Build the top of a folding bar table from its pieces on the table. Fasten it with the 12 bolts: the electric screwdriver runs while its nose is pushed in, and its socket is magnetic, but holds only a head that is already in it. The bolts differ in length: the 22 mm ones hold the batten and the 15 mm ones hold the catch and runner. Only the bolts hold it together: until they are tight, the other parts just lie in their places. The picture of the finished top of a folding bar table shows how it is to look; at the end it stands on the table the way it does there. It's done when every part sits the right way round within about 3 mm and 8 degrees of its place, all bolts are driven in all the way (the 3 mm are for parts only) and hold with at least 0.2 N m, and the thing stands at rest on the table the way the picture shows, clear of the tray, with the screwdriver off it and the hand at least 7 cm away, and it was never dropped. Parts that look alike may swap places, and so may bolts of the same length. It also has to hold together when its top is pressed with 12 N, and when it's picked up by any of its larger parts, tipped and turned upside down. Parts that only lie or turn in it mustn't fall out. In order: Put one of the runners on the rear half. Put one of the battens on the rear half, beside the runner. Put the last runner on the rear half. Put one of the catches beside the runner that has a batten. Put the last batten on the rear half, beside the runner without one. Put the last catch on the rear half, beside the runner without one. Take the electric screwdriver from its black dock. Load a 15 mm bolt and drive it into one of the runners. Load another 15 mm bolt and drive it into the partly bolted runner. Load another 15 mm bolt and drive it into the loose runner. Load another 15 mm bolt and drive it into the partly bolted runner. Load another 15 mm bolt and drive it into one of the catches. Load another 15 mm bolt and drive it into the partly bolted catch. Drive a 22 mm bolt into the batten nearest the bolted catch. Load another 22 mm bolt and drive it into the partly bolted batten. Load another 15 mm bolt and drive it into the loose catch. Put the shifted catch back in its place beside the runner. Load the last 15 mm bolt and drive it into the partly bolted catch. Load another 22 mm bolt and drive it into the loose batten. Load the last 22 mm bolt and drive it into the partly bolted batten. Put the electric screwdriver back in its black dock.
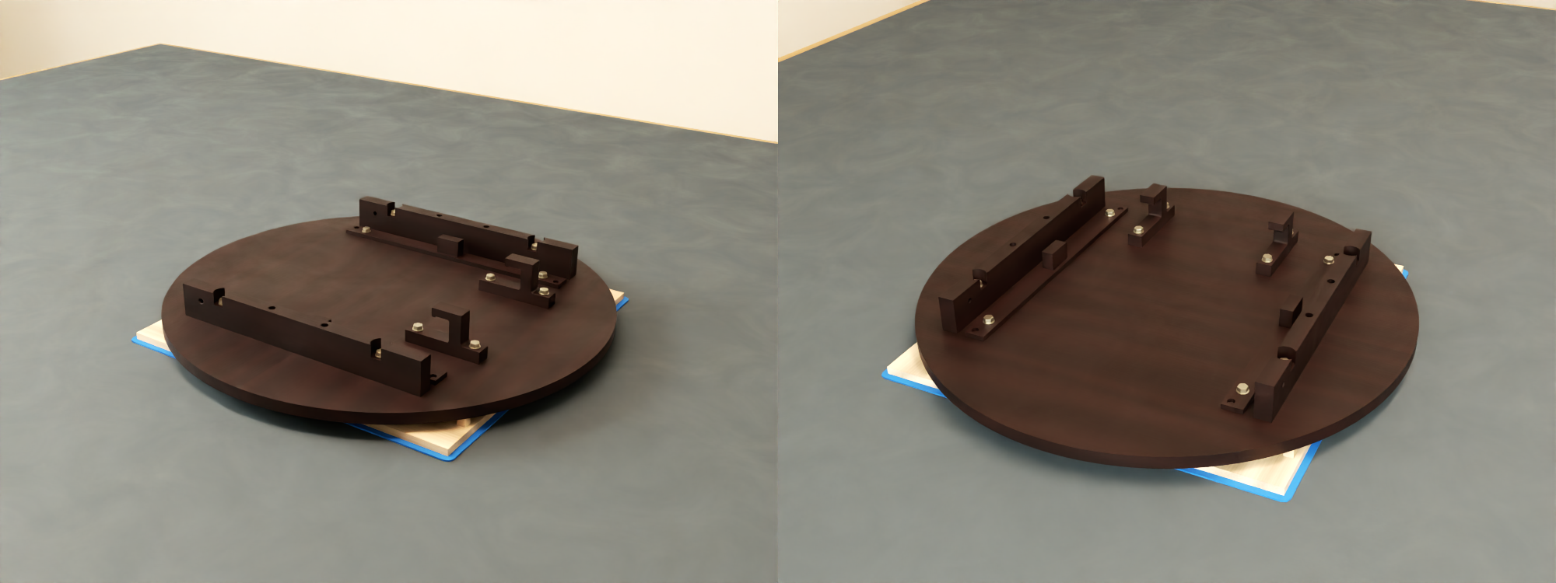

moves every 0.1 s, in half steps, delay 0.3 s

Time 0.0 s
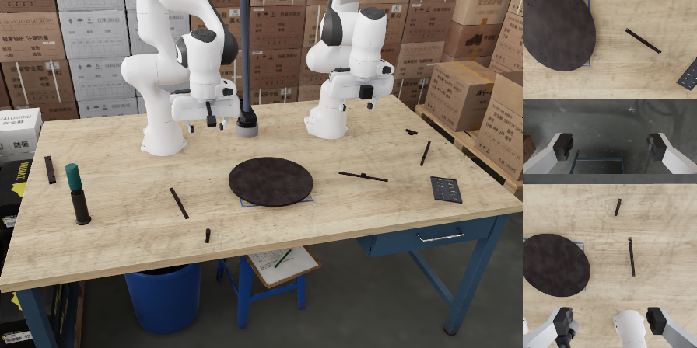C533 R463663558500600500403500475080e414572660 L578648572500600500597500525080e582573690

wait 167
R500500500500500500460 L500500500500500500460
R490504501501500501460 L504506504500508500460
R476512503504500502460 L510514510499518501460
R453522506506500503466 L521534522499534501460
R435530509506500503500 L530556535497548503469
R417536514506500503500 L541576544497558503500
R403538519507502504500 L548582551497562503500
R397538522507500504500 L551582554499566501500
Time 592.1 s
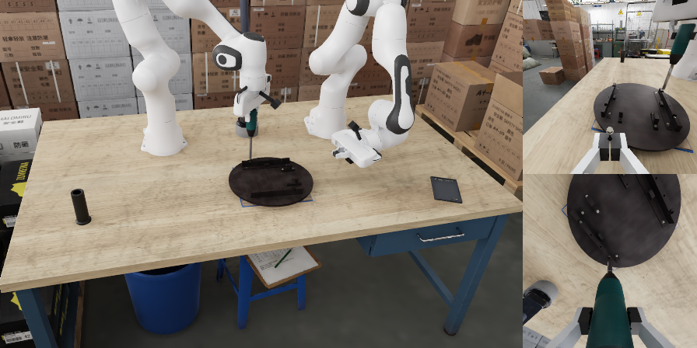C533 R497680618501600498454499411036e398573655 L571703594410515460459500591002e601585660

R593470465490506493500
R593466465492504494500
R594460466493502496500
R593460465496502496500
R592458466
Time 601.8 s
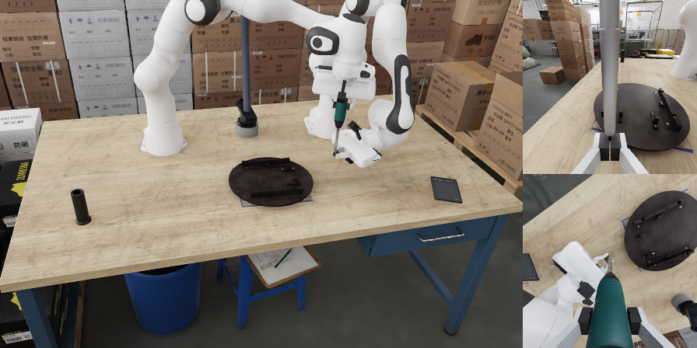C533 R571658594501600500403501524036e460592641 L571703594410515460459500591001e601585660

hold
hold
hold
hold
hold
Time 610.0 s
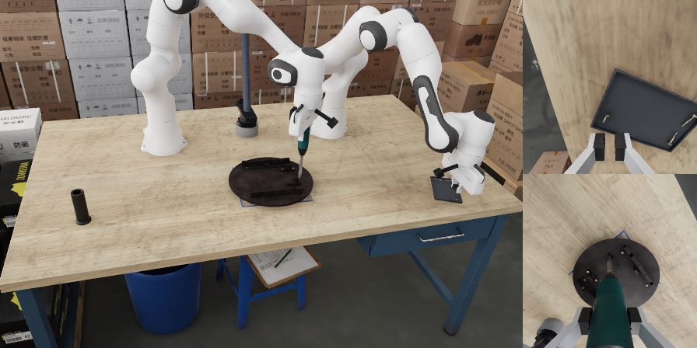C533 R542683589500600500454500411036e445582640 L681728580497600500481499598010e612606641

hold
L500500500499500499500
L500500500
hold
hold
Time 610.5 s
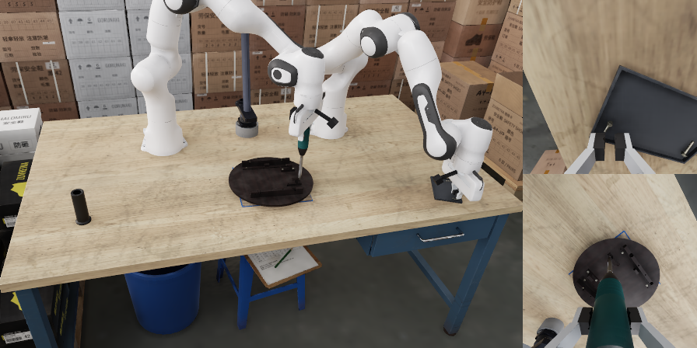C533 R542683589500600500454500411036e445582640 L682733580500600500482500598010e612609639

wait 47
R500500500 L500502500
R501502499 L500506500
R502504496 L500510500
R502504496 L500510500
R501504499 L500506500
L500504500
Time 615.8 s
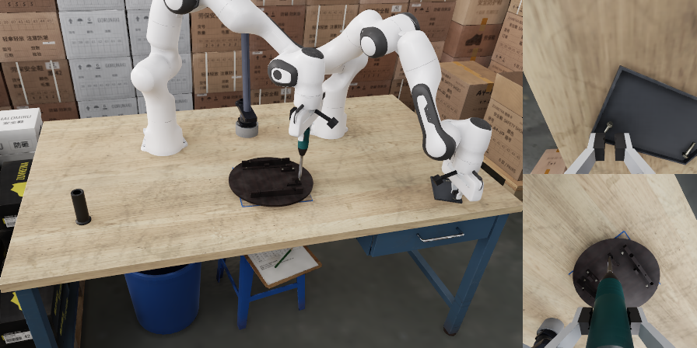C533 R542683589500600500454500411036e446583640 L682733580500600500483500598010e612609639

R500500500 L499504501
R499500501 L498504504
L498502507
R500500500 L498500507
R501500499 L498500504
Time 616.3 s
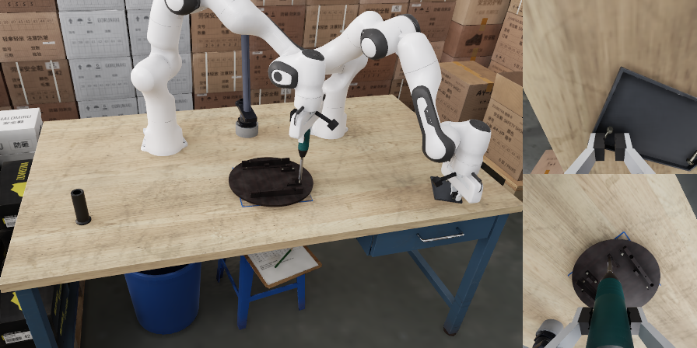C533 R542684589500600500454500411036e446583640 L682735580500600500483500598010e613610639

R501502499 L498500504
L498502507
L498502507
L498502507
L498500507
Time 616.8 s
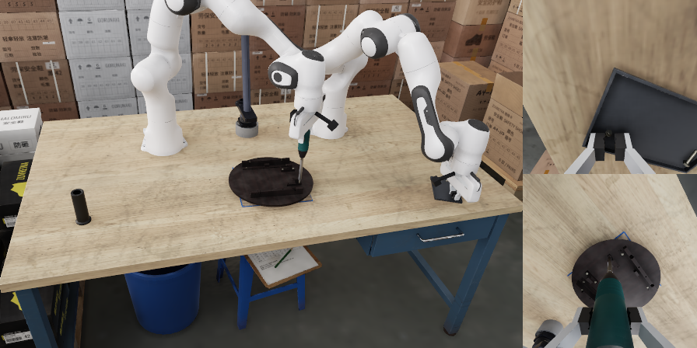C533 R542685589500600500454500411036e447583640 L682735581500600500483500598010e613610639

L498500507
L500502506
L499500501
L499494499
L500492494500516500500
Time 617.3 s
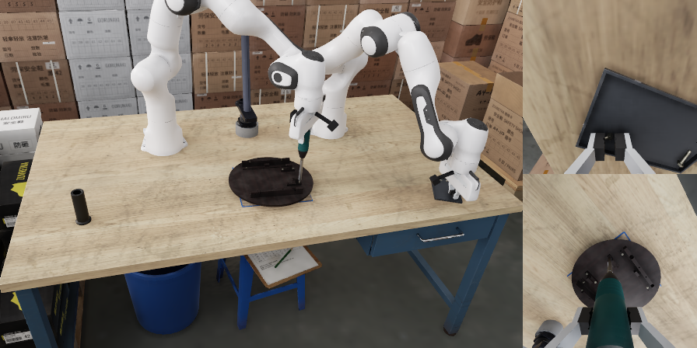C533 R542685589500600500454500411036e447583639 L681735583500600500483500598010e613609640

L503492494500546500500
L506496495500572500500
L504496493500582500500
L504496493500582500500
L504496493500580500500
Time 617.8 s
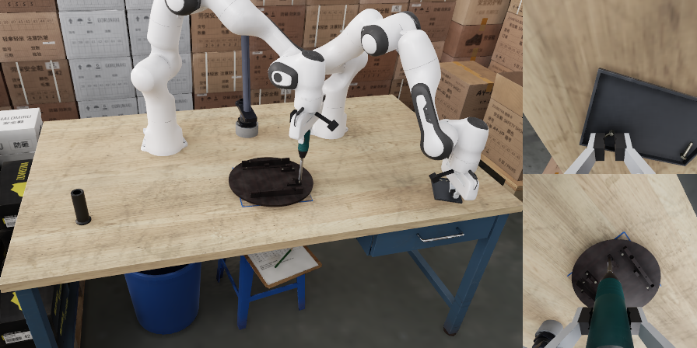C533 R542685589500600500454500411036e447583640 L681734583500600500497500600010e613608641

L506496495500564500500
L503498497499534501500
L500500500
hold
hold
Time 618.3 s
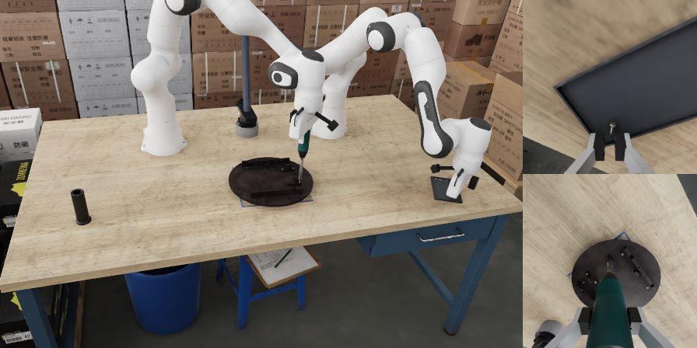C533 R542685589500600500454500411036e447583639 L683733581500600500564499577010e619608644

hold
hold
hold
hold
hold
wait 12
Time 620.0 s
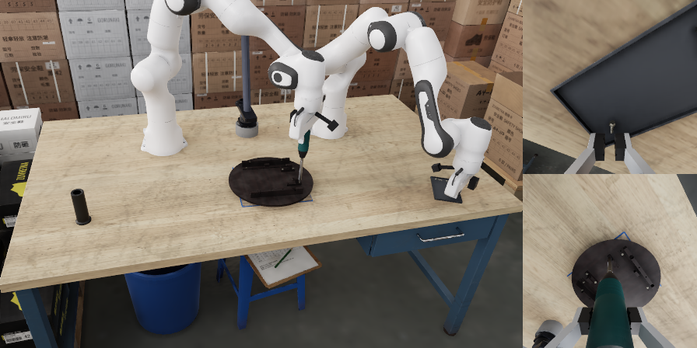C533 R542685589500600500454500411036e447583640 L683734581500600500566500575010e619608644

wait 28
R499500499 L500500503500484500500
R500502500 L501502504501456499500
R500504500 L501504507501436499500
R500506500 L503506509500430500500
R500506500 L504506507500446500500
L501506501500474500500
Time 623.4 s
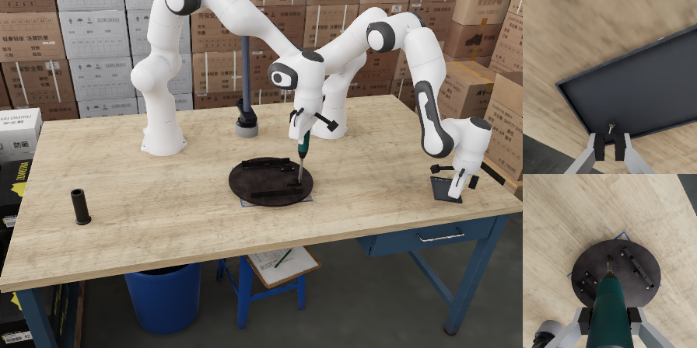C533 R542686589500600500454500411036e447583639 L683734581500600500550500587010e618608644

R499502501 L500506500
R499504501
L500502503
R500506500 L500500506500500500500
L501500507
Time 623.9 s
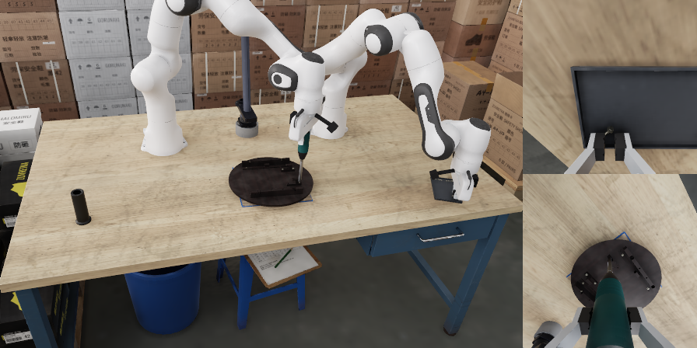C533 R542687589500600500454500411036e447584639 L683735583500600500520500598010e616609642

hold
L501500504
L503498506
L504500507
L501500507
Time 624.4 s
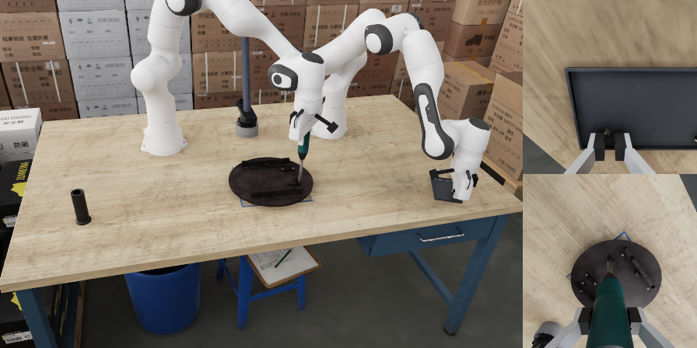C533 R542687589500600500454500411036e447584639 L683735584500600500520500598010e616609642

L500502508
L501500507
L501502507
hold
L500498503
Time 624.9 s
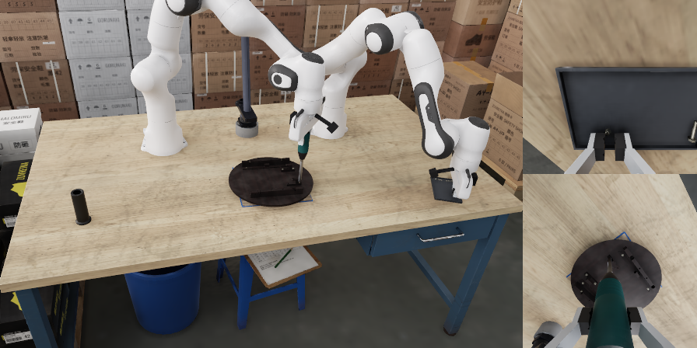C533 R542687589500600500454500411036e447584639 L684735586500600500520500598010e617608642

L499494499
L499492496500520500500
L497494491500558500500
L499496493500586500500
L497496491500594500500
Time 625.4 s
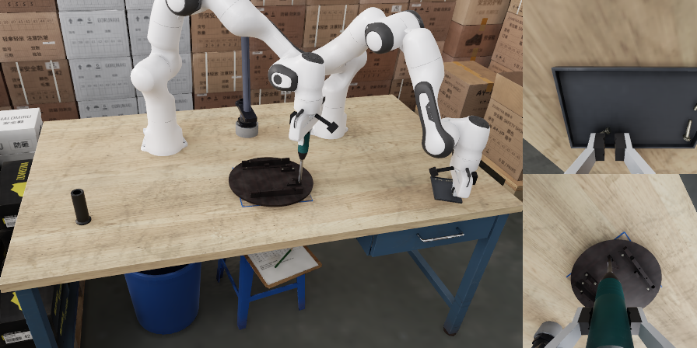C533 R542687589500600500454500411036e447584639 L684735586500600500520500598010e617607643

L497496491500594500500
L497496491500594500500
L499496493499572501500
L499498496499536501500
hold
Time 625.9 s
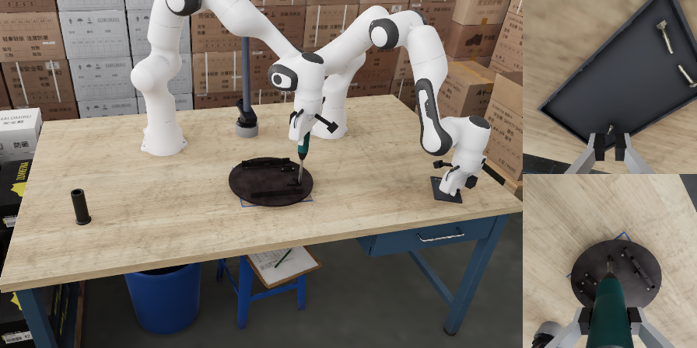C533 R542687589500600500454500411036e447584639 L683734584500600500584500554010e621606646

hold
hold
hold
hold
hold
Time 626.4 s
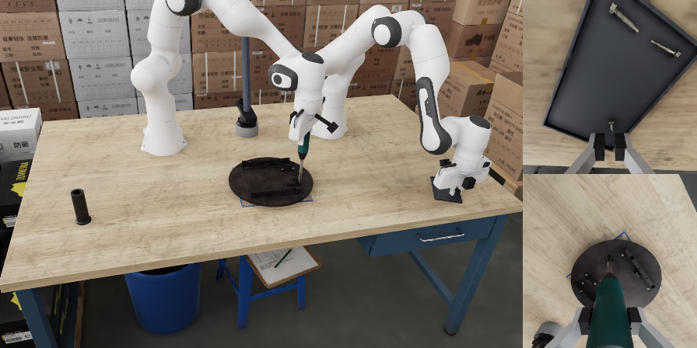C533 R542687589500600500454500411036e447584639 L683733583500600500595500531010e623606648

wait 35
L500502500500496500500
R500506500 L503506500500488500500
L503510500500484500500
R500508500 L503510500
L500510500
R499508501 L500508500
L500506500
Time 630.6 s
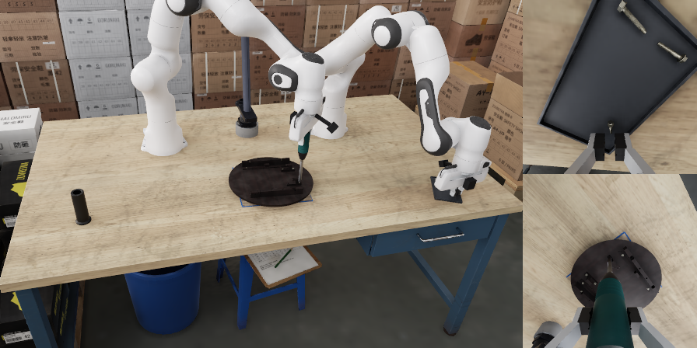C533 R542687589500600500454500411036e448584639 L683734583500600500593500537010e623607648

L499504499
R500508500
hold
R499508501
hold
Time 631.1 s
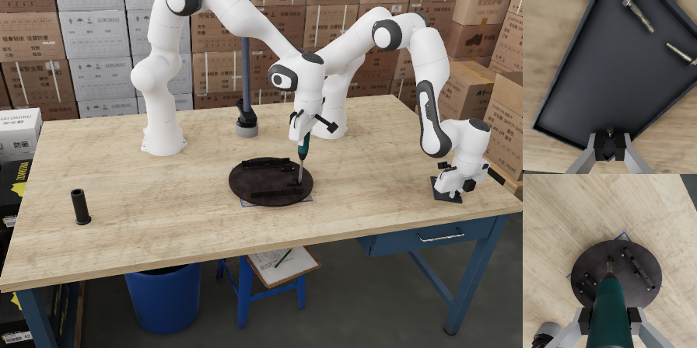C533 R542687589500600500454500411036e447584639 L683736583500600500592500539010e624608647

hold
R497510500
hold
hold
R500510503
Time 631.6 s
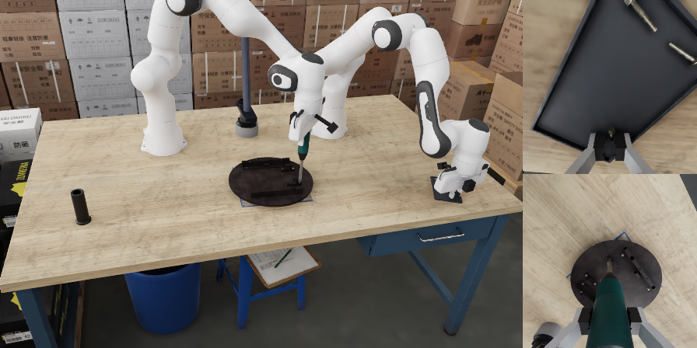C533 R542687589500600500454500411036e448584639 L683736583500600500592500539010e624608647

hold
R500510500
hold
hold
hold
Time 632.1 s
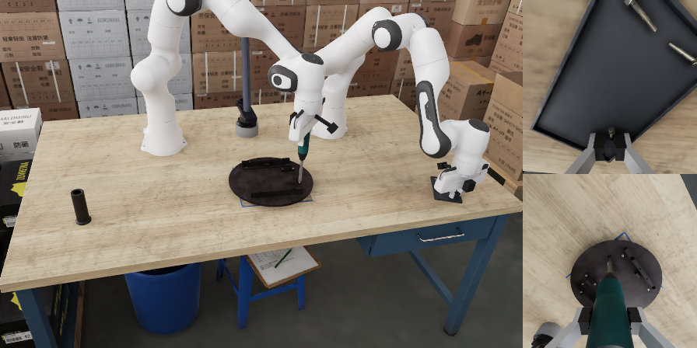C533 R542687589500600500454500411036e448584639 L683736583500600500592500539010e624608647

R499512501
hold
R499510501
R499510501
hold
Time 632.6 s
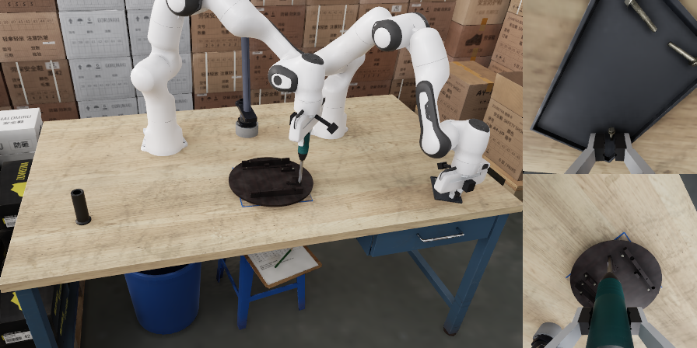C533 R542688588500600500454500411036e448584639 L683736583500600500592500539010e624608647

hold
R497512500
hold
hold
R497512503
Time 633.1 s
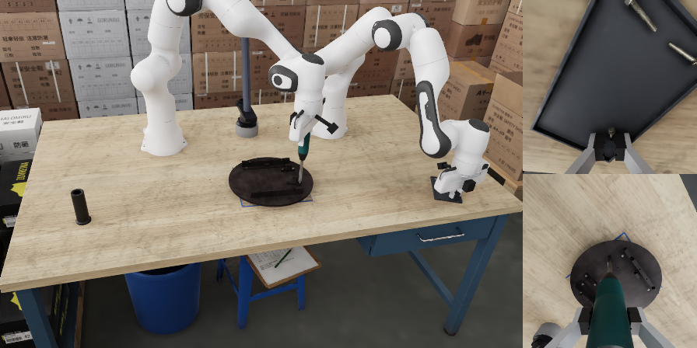C533 R542687589500600500454500411036e448584639 L683736583500600500592500539010e624608647

hold
hold
R500512503
hold
hold
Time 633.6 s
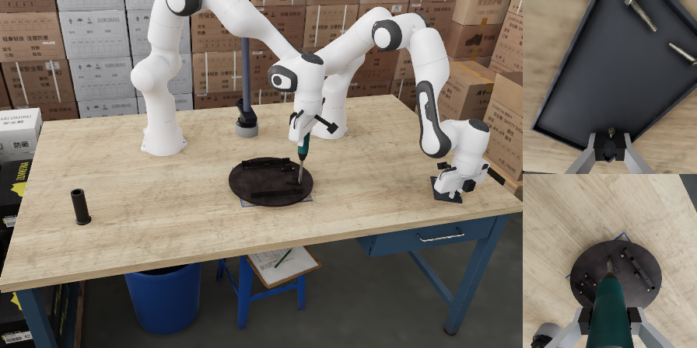C533 R542688588500600500454500411036e448584639 L683736583500600500592500539010e624608647

hold
R497514503
R497514500
hold
hold
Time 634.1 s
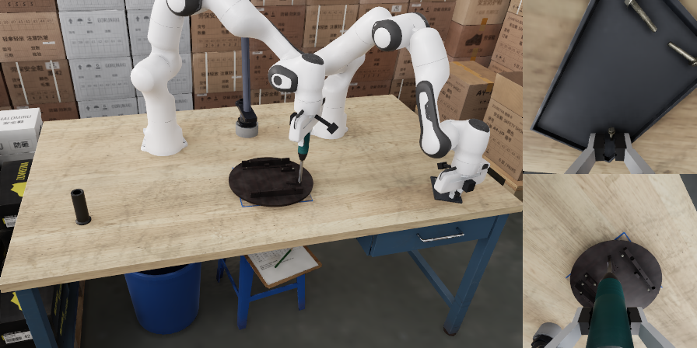C533 R542688589500600500454500411036e448584639 L683736583500600500592500539010e624608647

hold
hold
R497516503
hold
hold
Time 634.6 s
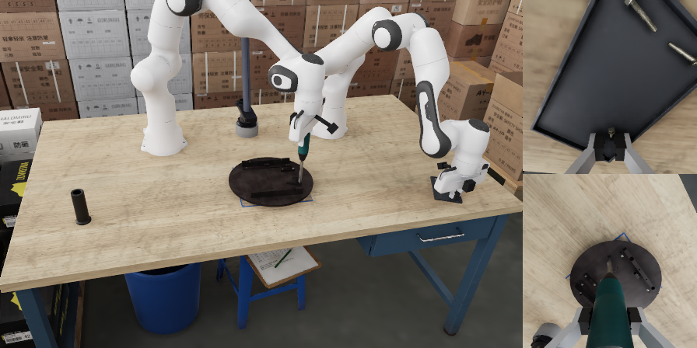C533 R542688588500600500454500411036e448584639 L683736583500600500592500539010e624608647

hold
hold
hold
R499516501
hold
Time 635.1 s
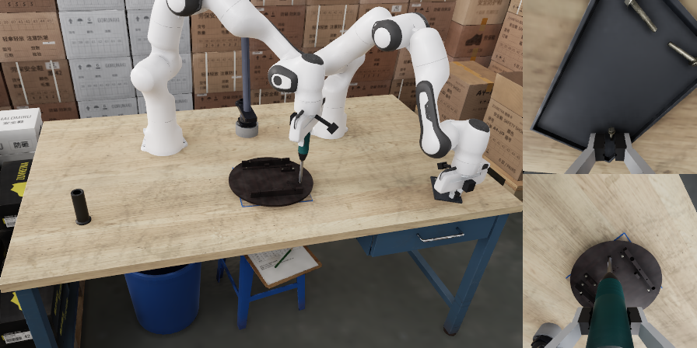C533 R542688588501600500454500411036e448584639 L683736583500600500592500539010e624608647

hold
hold
hold
hold
hold
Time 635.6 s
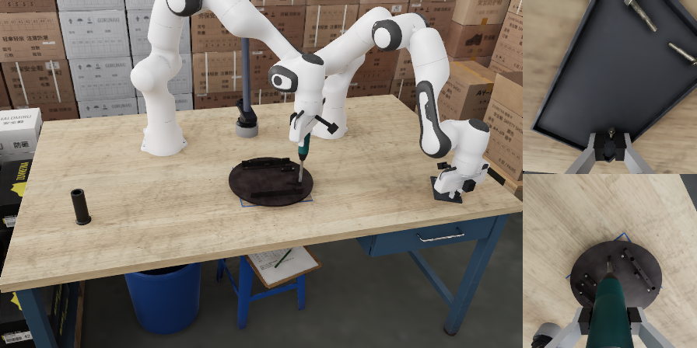C533 R542688588500600500454500411036e448584639 L683736583500600500592500539010e624608647

hold
hold
hold
hold
hold
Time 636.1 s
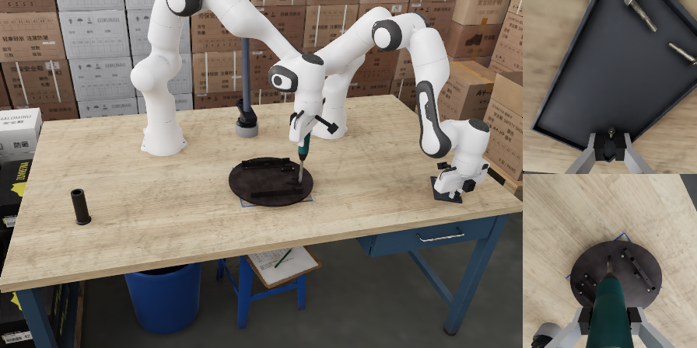C533 R542688588501600500454500411036e448584639 L683736583500600500592500539010e624608647

hold
hold
hold
hold
hold
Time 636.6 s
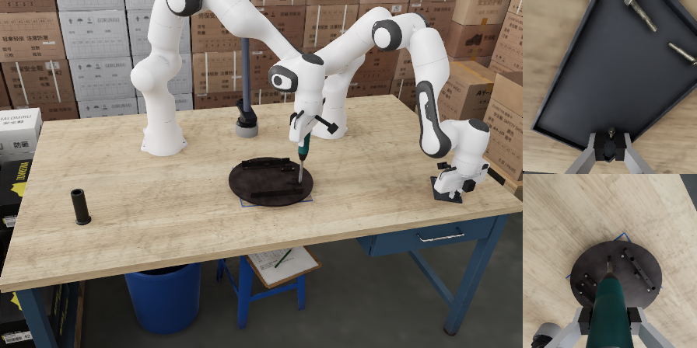C533 R542688588500600500454500411036e448584639 L683736583500600500592500539010e624608647

hold
hold
hold
hold
hold
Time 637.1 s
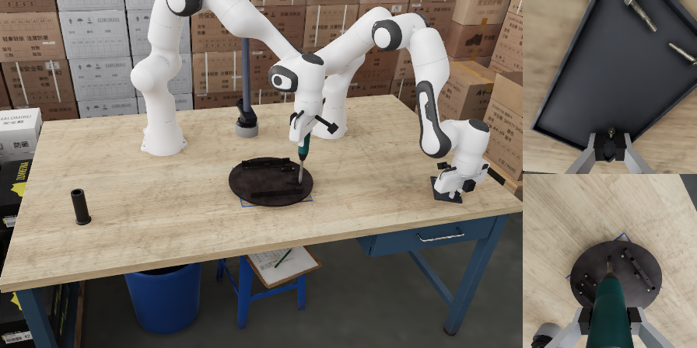C533 R542688588500600500454500411036e448584639 L683736583500600500592500539010e624608647

hold
L500500500500500500490
hold
hold
hold
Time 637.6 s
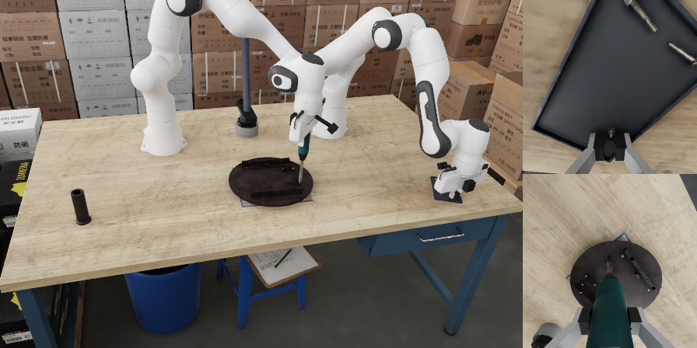C533 R542688588501600500454500411036e448584639 L683736583500600500592500539010e624608647

hold
hold
R499516501
hold
hold
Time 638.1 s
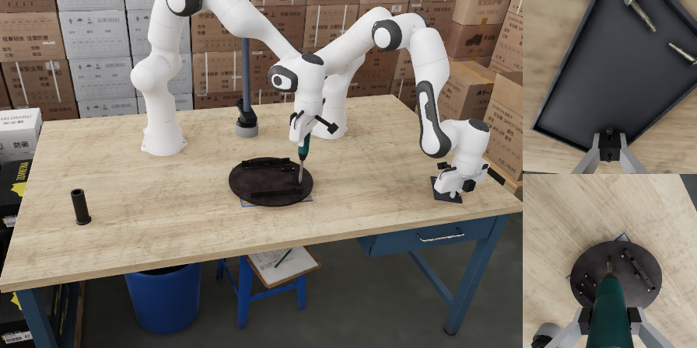C533 R542688588501600500454500411036e448584639 L683736583500600500592500539002e624608647

hold
hold
hold
R497516503
hold
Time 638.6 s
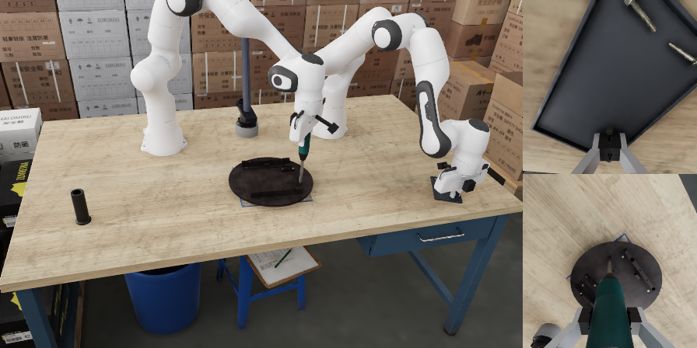C533 R543688588501600500454500411036e448584639 L683736583500600500592500539002e624608647

hold
hold
hold
hold
hold
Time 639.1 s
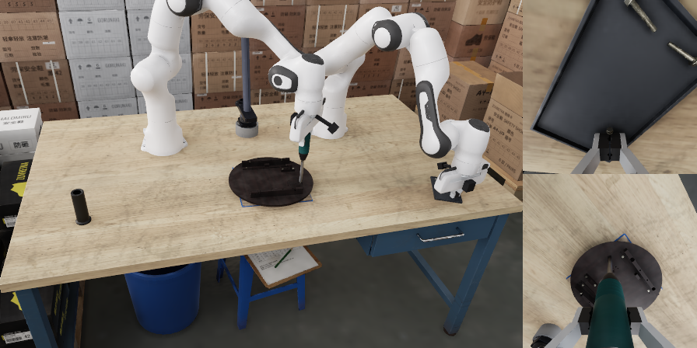C533 R543688589501600500454500411036e448584639 L683736583500600500592500539002e624608647

hold
hold
R497516503
hold
hold
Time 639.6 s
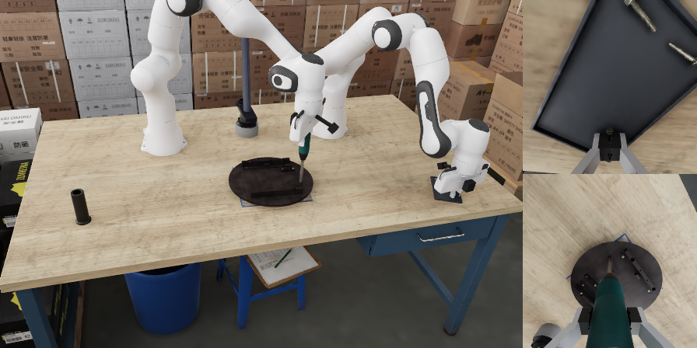C533 R543688589501600500454500411036e448584639 L683736583500600500592500539002e624608647

hold
R496518501
hold
hold
hold
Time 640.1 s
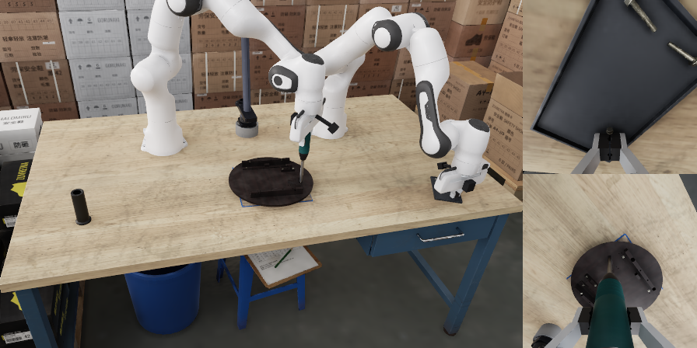C533 R543688589501600500454500411036e448584639 L683736583500600500592500539002e624608647

hold
hold
R493518501
hold
hold
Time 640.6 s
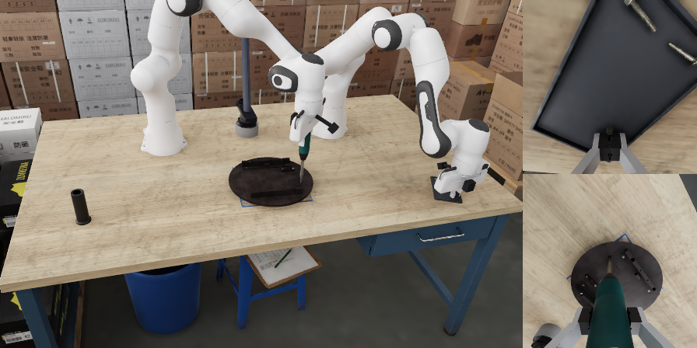C533 R543688589501600500454500411036e448584639 L683736583500600500592500539002e624608647

hold
hold
hold
hold
hold
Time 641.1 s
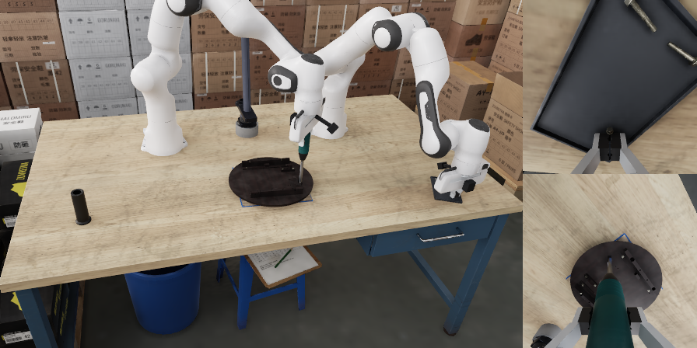C533 R543688589501600499454500411036e448584639 L683736583500600500592500539002e624608647

hold
hold
hold
hold
hold
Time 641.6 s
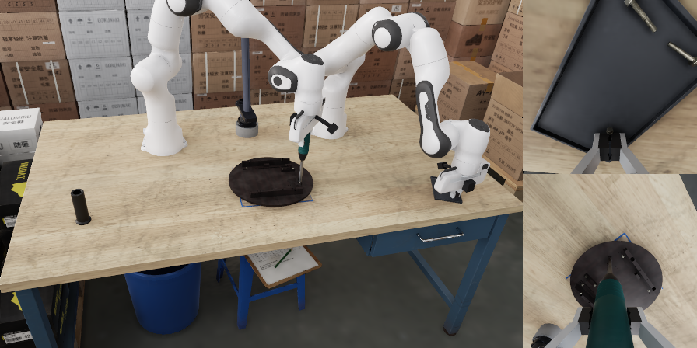C533 R543688589501600500454500411036e448584639 L683736583500600500592500539002e624608647

hold
hold
hold
hold
hold
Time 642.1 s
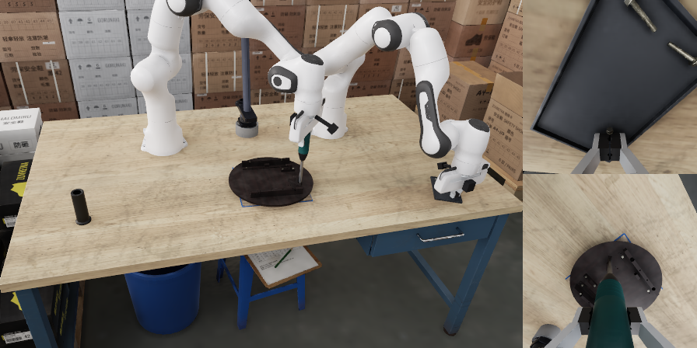C533 R542688589501600500454500411036e448584639 L683736583500600500592500539002e624608647

hold
hold
hold
hold
hold
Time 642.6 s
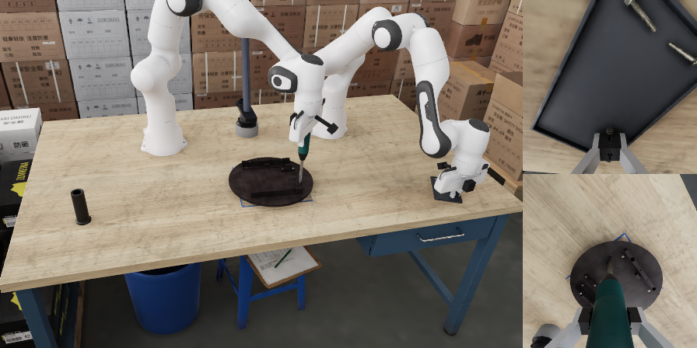C533 R543688589501600500454500411036e448584639 L683736583500600500592500539002e624608647

hold
hold
hold
hold
hold
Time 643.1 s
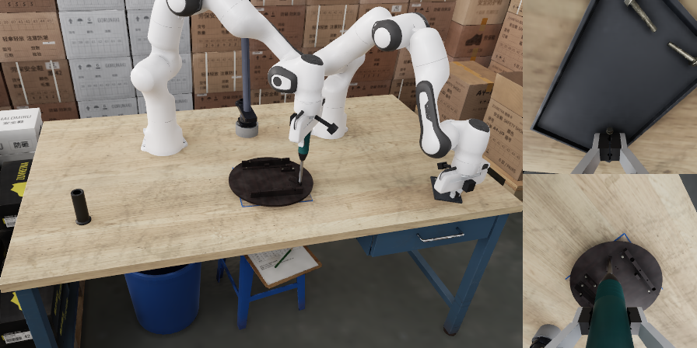C533 R542688589501600500454500411036e448584639 L683736583500600500592500539002e624608647

hold
hold
hold
hold
hold
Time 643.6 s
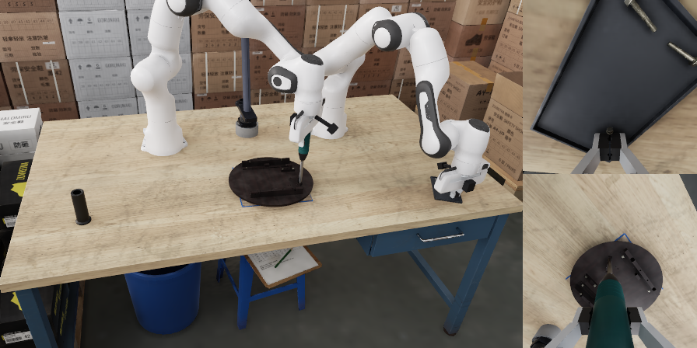C533 R543688589501600499454500411036e448584639 L683736583500600500592500539002e624608647

hold
hold
hold
hold
hold
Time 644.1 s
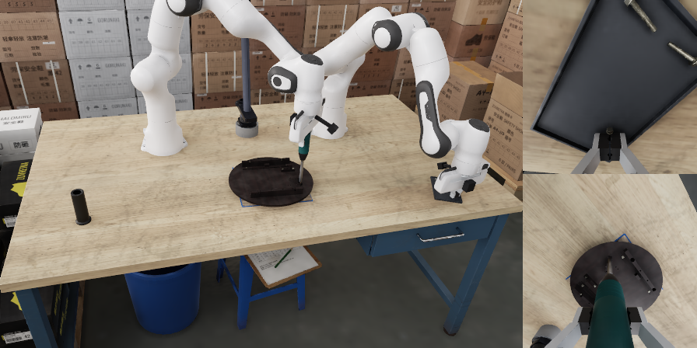C533 R543688589501600499454500411036e448584639 L683736583500600500592500539002e624608647

hold
hold
hold
hold
hold
